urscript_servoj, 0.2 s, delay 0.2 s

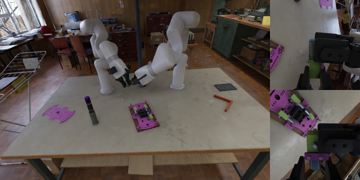R joints 19 -35 14 154 36 27 -143, 405 -93 277, 44 44 -79, 36 71 60, 36. L joints 37 0 -9 121 57 72 -32, 382 -36 272, -37 -70 -61, -37 -49 79, 18. Camera 1165 10 724, -83 -6 -55, -2 100 -8
servoj([0.3386, -0.6100, 0.2443, 2.6888, 0.6204, 0.4634, -2.5002]) # right
rq_move(152) # right
servoj([0.6422, 0.0048, -0.1619, 2.1152, 0.9933, 1.2493, -0.5552]) # left
rq_move(203) # left

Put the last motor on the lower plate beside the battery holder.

servoj([0.2464, -0.7136, 0.2136, 2.6173, 0.5436, 0.6787, -2.3576]) # right
rq_move(83) # right
servoj([0.6403, 0.0239, -0.1625, 2.0938, 0.9768, 1.2644, -0.5923]) # left
rq_move(254) # left
